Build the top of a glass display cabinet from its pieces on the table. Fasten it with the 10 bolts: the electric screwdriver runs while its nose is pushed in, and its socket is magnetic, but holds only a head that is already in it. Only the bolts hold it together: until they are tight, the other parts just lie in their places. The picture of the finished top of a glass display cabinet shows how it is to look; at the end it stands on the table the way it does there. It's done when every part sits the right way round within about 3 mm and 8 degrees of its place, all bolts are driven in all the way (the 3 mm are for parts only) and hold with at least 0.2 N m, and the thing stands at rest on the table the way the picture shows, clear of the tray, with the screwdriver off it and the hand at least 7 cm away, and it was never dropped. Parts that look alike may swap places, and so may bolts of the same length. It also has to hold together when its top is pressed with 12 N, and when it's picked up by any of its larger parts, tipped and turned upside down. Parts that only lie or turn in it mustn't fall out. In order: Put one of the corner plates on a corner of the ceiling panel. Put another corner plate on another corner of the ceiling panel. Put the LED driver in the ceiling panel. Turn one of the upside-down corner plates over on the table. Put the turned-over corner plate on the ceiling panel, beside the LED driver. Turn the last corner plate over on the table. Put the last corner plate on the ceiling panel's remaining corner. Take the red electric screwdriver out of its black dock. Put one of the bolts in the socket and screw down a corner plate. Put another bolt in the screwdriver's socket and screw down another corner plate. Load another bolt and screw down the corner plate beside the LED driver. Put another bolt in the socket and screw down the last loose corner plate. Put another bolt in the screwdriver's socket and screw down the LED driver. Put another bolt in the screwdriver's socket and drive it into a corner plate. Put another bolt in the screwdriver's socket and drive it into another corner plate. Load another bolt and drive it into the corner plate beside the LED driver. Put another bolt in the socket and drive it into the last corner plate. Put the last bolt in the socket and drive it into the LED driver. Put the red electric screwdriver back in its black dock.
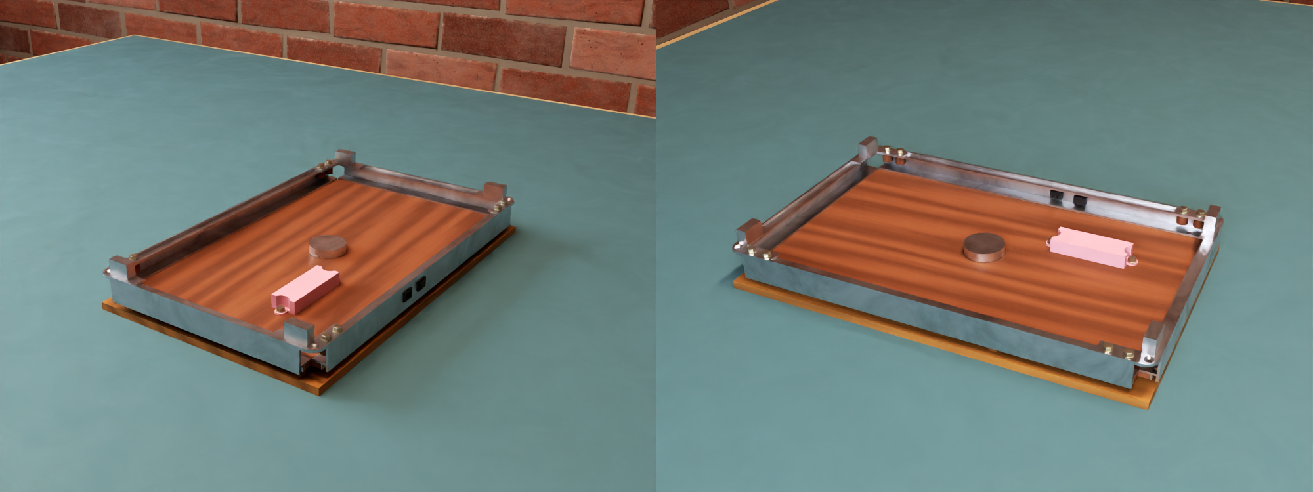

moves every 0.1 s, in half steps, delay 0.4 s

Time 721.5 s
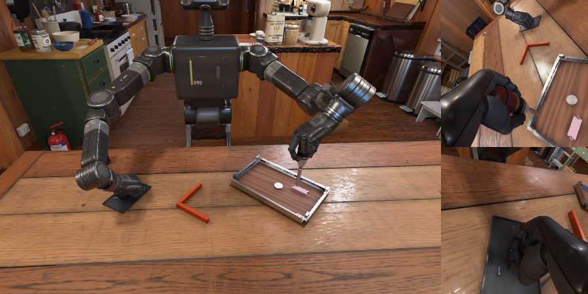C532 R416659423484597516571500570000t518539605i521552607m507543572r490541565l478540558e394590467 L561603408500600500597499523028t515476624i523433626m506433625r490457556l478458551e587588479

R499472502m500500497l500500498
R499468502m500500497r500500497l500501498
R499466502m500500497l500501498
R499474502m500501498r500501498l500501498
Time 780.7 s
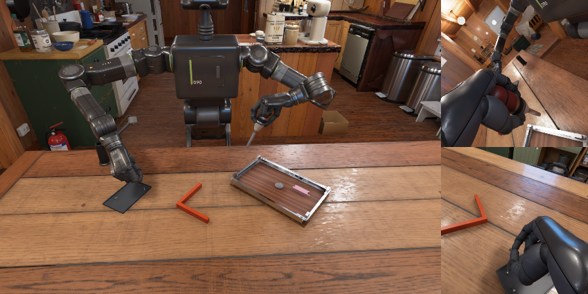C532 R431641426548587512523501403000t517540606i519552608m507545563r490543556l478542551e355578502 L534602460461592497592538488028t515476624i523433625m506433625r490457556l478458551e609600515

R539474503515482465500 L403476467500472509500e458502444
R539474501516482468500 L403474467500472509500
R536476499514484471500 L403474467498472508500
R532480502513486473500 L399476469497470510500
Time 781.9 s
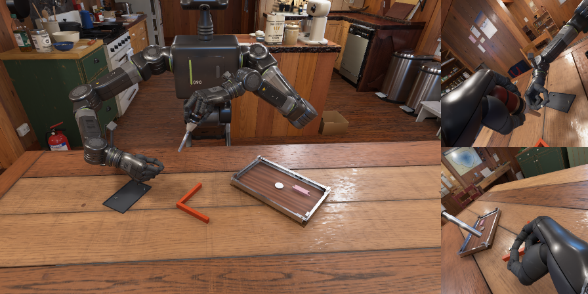C532 R450628427578540548553500415000t518540606i519551607m507545563r490543556l478542551e366594492 L475590439454586477577552538027t514476624i523433626m506433625r490457556l478458551e578604481

hold
hold
L503496504499500502500
hold
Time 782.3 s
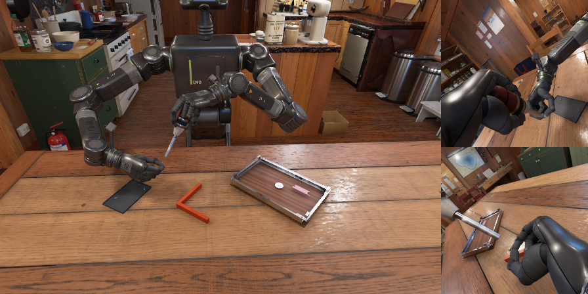C532 R451627427578538549553500415000t518540606i519551607m507545563r490543556l478542551e367595492 L467592435454585474573553543027t514476624i523433626m506433625r490457556l478458551e570607478

L504496502
hold
hold
hold
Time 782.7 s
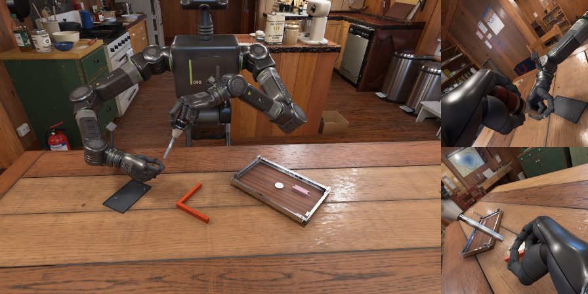C532 R451627427578538549553500415000t518540606i519551607m507545563r490543556l478542551e367595491 L466593435454584473573554542027t514476624i523433626m506433625r490457556l478458551e569608478

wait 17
Li498517494
hold
L501498503
L497504505
L494512508
L493516510
L494516508
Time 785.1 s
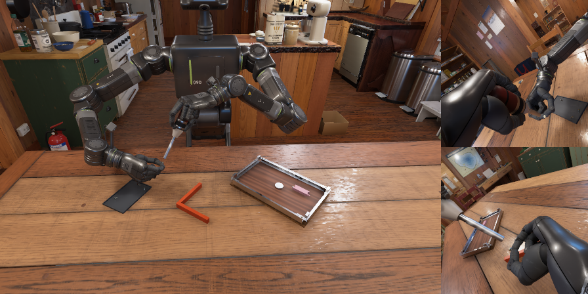C532 R451627427578538549553500415000t518540606i519551607m507545563r490543556l478542551e367595492 L466593435454584473573554542027t514476624i523433625m506433625r490457556l478458551e569608478

R501496503
hold
Ri503485490 L501496503
hold
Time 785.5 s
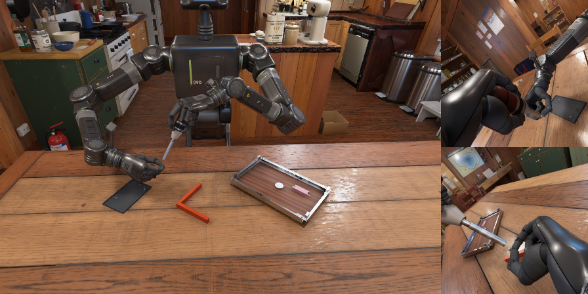C532 R451627427578538549553500415000t518540606i519551607m507545563r490543556l478542551e367595492 L465596436454584473573554542027t514476624i523434625m506433625r490457556l478458551e568610479

hold
Rt502516489
hold
Lt504469490
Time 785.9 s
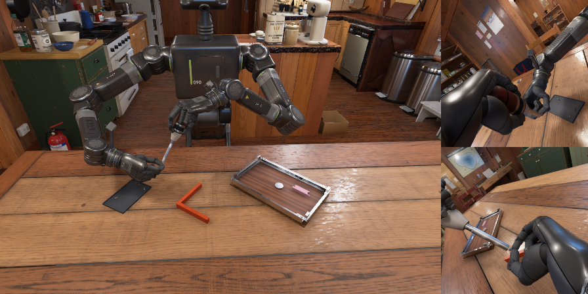C532 R451627427578538549553500415000t518540606i519551608m507545563r490543556l478542551e366595492 L464597436454584473573554542027t514476624i523434625m506433625r490457556l478458551e568611480

hold
hold
Lt504469489
hold
Li498516495
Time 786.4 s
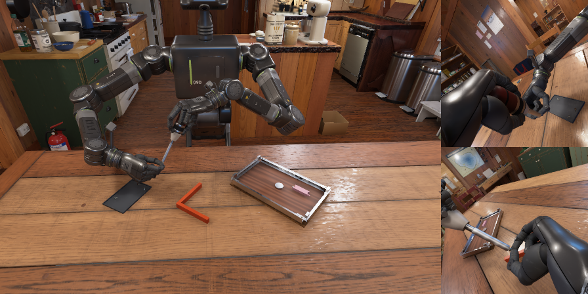C532 R451627427578538549553500415000t518540606i519551608m507545563r490543556l478542551e366595492 L464597436454584473573554542028t514476624i523434625m506433625r490457556l478458551e568611480

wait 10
L502498501
L500500500
L500502500
L499500502
hold
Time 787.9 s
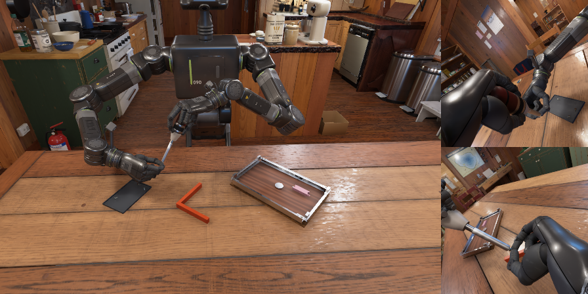C532 R451627427578538549553500415000t518540606i519551608m507545563r490543556l478542551e366595492 L464597436454584473573554542028t515476624i523434625m506433625r490457556l478458551e568611480

L498498504
L499498502
hold
L503498499
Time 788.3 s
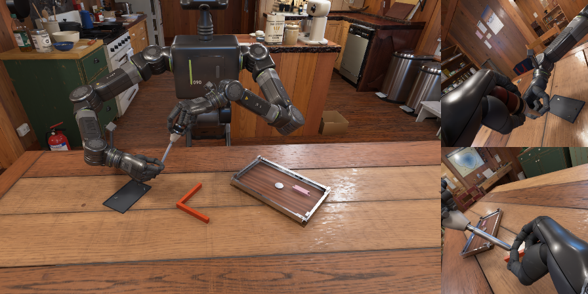C532 R451627427578538549553500415000t518540606i519551608m507545563r490543556l478542551e366595492 L464598436453584473573554542027t515476624i523434625m506433625r490457556l478458551e568611480

L505498498t504469489
hold
L505500503
L504500506
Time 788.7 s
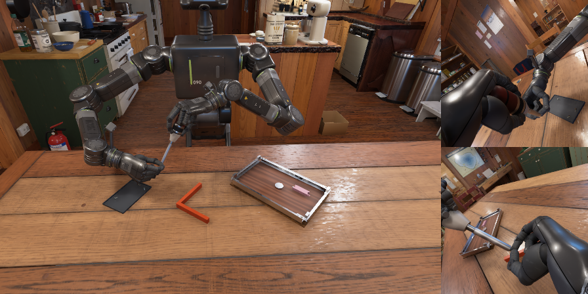C532 R451627427578538549553500415000t517540606i519551608m507545563r490543556l478542551e366595492 L463598436454584473573554542027t515476624i523434625m506433625r490457556l478458551e567611480

L501500507
hold
L497498505
L499498502
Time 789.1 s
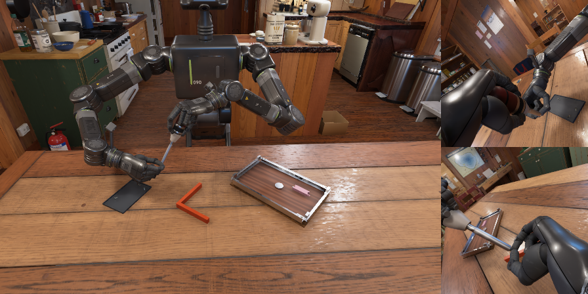C532 R451627427578538549553500415000t517540606i519551608m507545563r490543556l478542551e366595492 L464598436453584473573554542027t515476624i523434625m506433625r490457556l478458551e568611480

L500496500498502499500
L503496499494512495500
L502498501486526491500
L502498501482534487500
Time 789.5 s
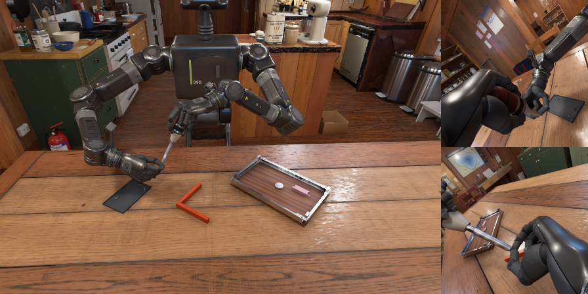C532 R451627427578538549553500415000t517540606i519551608m507545563r490543556l478542551e366595492 L464598436454584473573554542027t515476624i523434625m506433625r490457556l478458551e568611480

L501498503479536488500
L501498503479536488500
L503498504481536489500
L501498503482536487500
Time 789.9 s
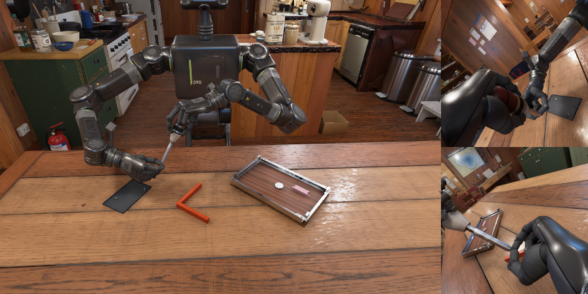C532 R451627427578538549553500415000t517540606i519551608m507545563r490543556l478542551e366595492 L464598436454585473579553531027t516476624i523433625m506433625r490457556l478458551e569608479

L501498503482536487500
L501496503479536488500
Ri503486490 L501496503479536488500t502469489
L500496504479536488500
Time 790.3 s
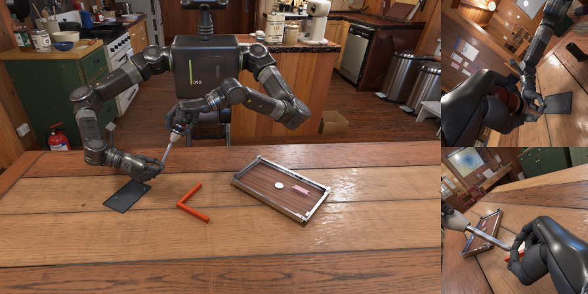C532 R451627427578538549553500415000t517540606i519551608m507545563r490543556l478542551e366595492 L464598436455585473588547503027t516476624i523433626m506433625r490457556l478458551e571602476

L501496503482536487500
Rt503516488 L501498503482536487500
L501498503479536488500
L501500503479536488500
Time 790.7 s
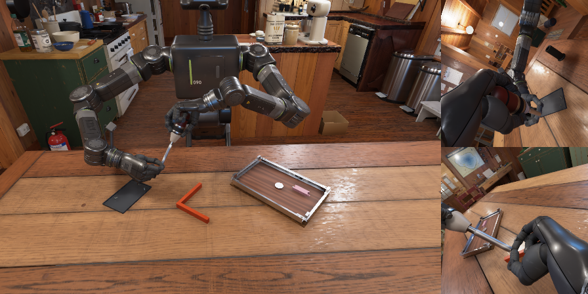C532 R451627427578538549553500415000t517540606i519551608m507545563r490543556l478542551e366595492 L464598436456585472589538476027t516476624i523433626m506433625r490457556l478458551e569598473

Ri503488492 L501498503479536488500t501469489
R504498502t503515491i503488491 L501498503480536486500
L503498504482534487500
L503498504488522492500
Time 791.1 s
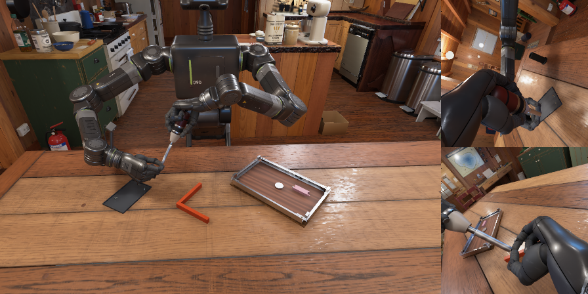C532 R451627427578538549553500415000t517540606i520549607m507545563r490543556l478542551e366595492 L463598436456585472583526450027t516476624i523433626m506433625r490457556l478458551e564595470

Rt502513492i502490492m500500501l500500501 L501496503495510497500
R503496504i502490493r500500501
Rm500500502l500499501
Rt503514491i503487491m500500501
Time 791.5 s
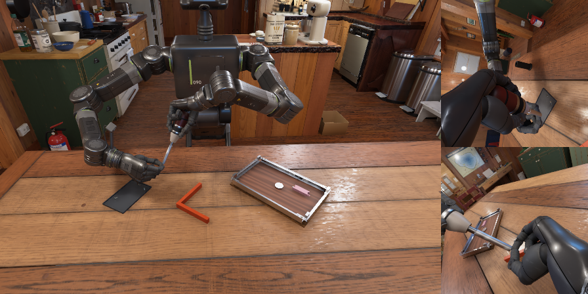C532 R451627427578538549553500415000t517541606i520549607m507545563r490543556l478542551e367595492 L464599436457586471570511429027t515476624i524433626m506433625r490457556l478458551e559590467

Rt502511493i502490493 Le478532505
Rt501508495i501492495m500499501r500499501l501500501
Rt501505497i501496497m500499502r500499502l501500502
Rt502509495i502491495m500499503l501499502
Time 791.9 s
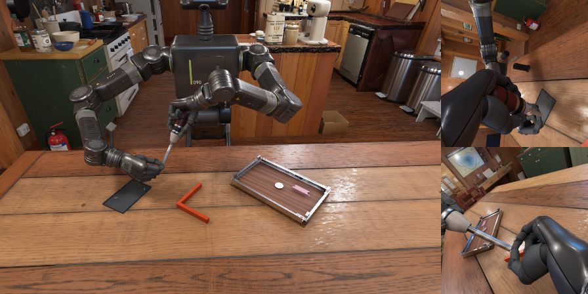C532 R451627427578538549553500415000t517542606i520549607m507545564r490543557l478541552e366595492 L464599437457586471568510428027t515476624i524433626m506433625r490457556l478458551e558590466

Rt501506497i501494497r500499502
Rt501503499i500498499m500500503r500499502l500499502
Ri500499499m500500503r500499503
Rm499500503r500499503l500500503
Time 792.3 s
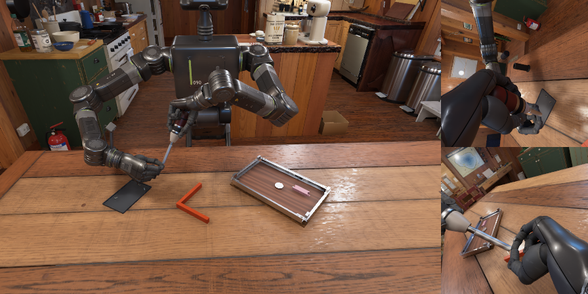C532 R451627427578538549553500415000t517541606i520549607m507544566r490542559l479541554e366595492 L463599436457586471569510428027t515476624i524433626m506433625r490457556l478458551e556594467

Rt501504498i501498498
Rt501505497i501496497l500500501
Rt501506497i501495497m500500499r500501499l500500499
Rt501507496i501494496
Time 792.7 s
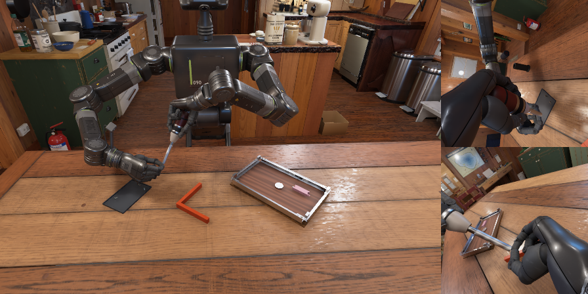C532 R451627427578538549553500415000t517542606i519550607m506544570r490541562l479540556e366595492 L463599436457586471569510428027t515476624i524433626m506433625r490457556l478458551e556594467

Ri501493496r500501498l501500498
Ri501494496m500500499
Ri501492495m500500499
Rt501504498i500495498
R501498503e503512504
R499500502t501502499i500499499m500500501l500500501
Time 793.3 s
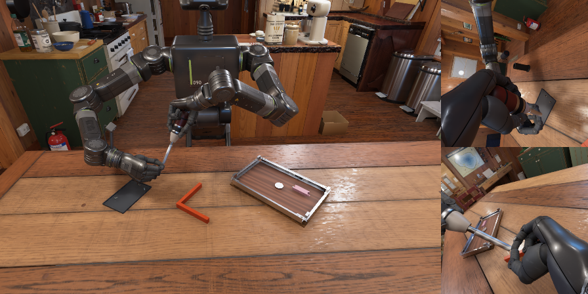C532 R451627427578538549553500415000t517542606i520550607m506544569r490541561l479540555e366595492 L463599436457586471569510428027t515476624i524433626m506433625r490457556l478458551e556594467

R499502502m500500502r500499501
R500500500r500499502l500500502e504510502
Ri500498499l500500501
R499502502t501503498i501496498r499500500
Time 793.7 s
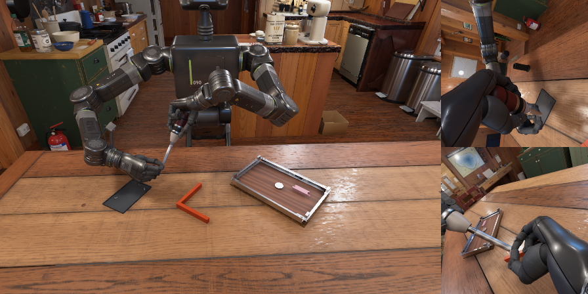C532 R451627427578538549553500415000t517542607i520549608m506544568r490541561l479540555e366595492 L464599436457586471569510428027t515476624i524433626m506433625r490457556l478458551e556594467

R498504499t501502499i500498499m500500499r500501499l500500499
R495508497i500499499
R495512497t501502499m500501500
R495514497m500500501r500500501l500500501
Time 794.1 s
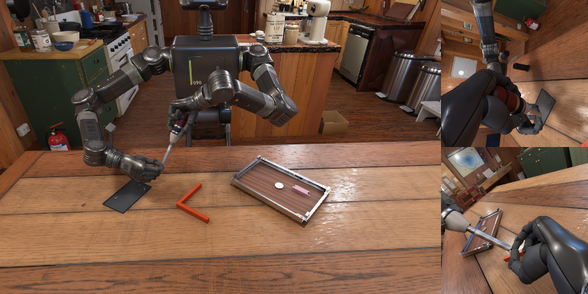C532 R450628427578538549553500415000t517542607i519550607m506543570r490540563l479540556e367598492 L463599436457586471569510428027t515476624i524433626m506433625r490457556l478458551e556594467

R495512497
R496508498t501501499
hold
Ri500499500
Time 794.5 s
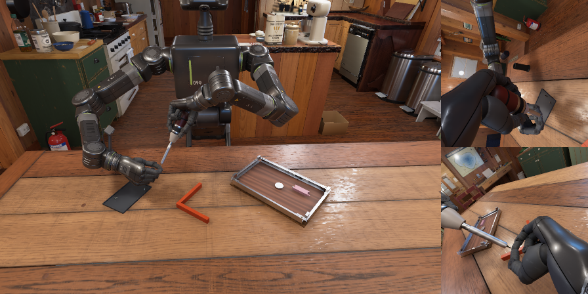C532 R449630426578538549553500415000t517542607i519551607m506544569r490541562l479540556e368598492 L463599436457585471569510428027t515476624i524433626m506433625r490457556l478458551e556594467

Rm500500501
hold
hold
hold
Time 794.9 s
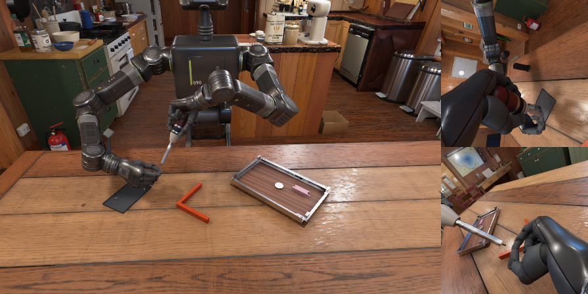C532 R448632425578538549553500415000t517541606i519551607m506543570r490541563l478540557e368599492 L463599436457585471569510428027t515476624i524433626m506433625r490457556l478458551e556594467

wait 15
Lt503469489
hold
hold
hold
hold
hold
hold
hold
hold
hold
hold
hold
L512498499501496498500
L528498493504488497500
L548500483506480496500
L565502476508472493500
R512498499498500504500t500501499i500500499r500499501 L576504472509466491500
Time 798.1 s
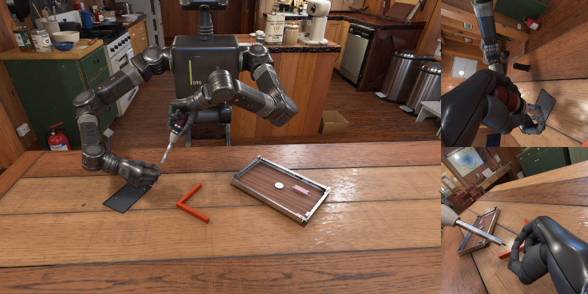C532 R448632425578538549553500415000t517541607i519551608m506543571r490541563l478540557e368599492 L463599436457585471569510428027t515476624i524433626m506433625r490457556l478458551e556594467

R533498496497502507500t500498500i499504500m500500502l500500501 L579502469511464492500
R562500492493502510500t500493501i499508501r500500502l500499502 L580502467511464492500
R587500486490504515500t501492502i499509501m500500502r500500502l500499503 L580502467511464492500
R597502482490504520500t500494500i499507500m500500502r500500502l500500502e533486454 L580502467511464492500
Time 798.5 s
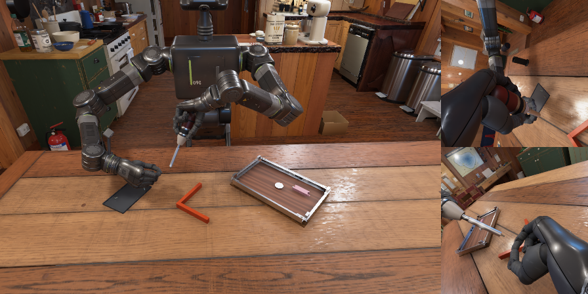C532 R448632425578538549553500415000t517541607i519551608m506543571r490541563l478540557e368599492 L471600433463588469577510437027t515476624i524433626m506433625r490457556l478458551e562594469

R604500481490504522500t500497499 L581502466511462492500
R606502482488504521500 L582502464512462493500
R608502483488506521500 L582502464512464494500
R606504482488506521500e561462438 L582502464512464497500
